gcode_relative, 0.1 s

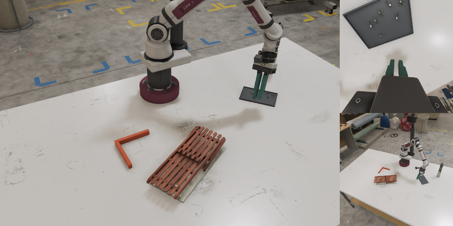R 278 298 67, 24 -27 -93, 93 33 14, 11. Camera 1057 -483 827, -69 35 -63, 45 89 0

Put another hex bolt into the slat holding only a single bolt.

G91 G1 X-7.4 Y19.6 Z-2.8 A3.2 B2.5 C-2.4 S10.6
